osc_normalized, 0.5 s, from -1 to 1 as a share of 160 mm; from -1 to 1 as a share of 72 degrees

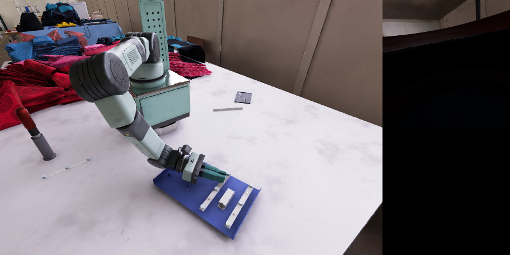R 472 -3 52, 77 61 -17, -62 78 0, 6. Camera 772 -308 553, -69 44 -58, 56 83 -3

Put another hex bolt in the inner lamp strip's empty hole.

[-0.004, 0.002, -0.008, 0.000, 0.000, 0.000, 0.93]
